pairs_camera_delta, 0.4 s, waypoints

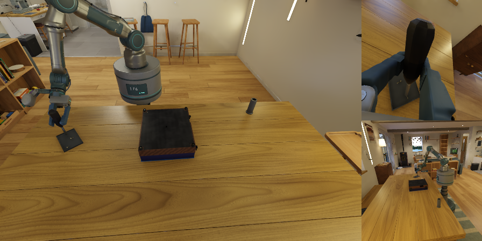R -631 14 818, 8 95 -29, -96 0 -27, 31. Base. Camera 1467, 2 -75 -67

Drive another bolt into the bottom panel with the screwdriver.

position x=+6 y=-2 z=+4 rotation rx=+0.0 ry=-9.0 rz=-8.9 grip=-31 | base forward=+0 left=+0 turn_left=+0.0
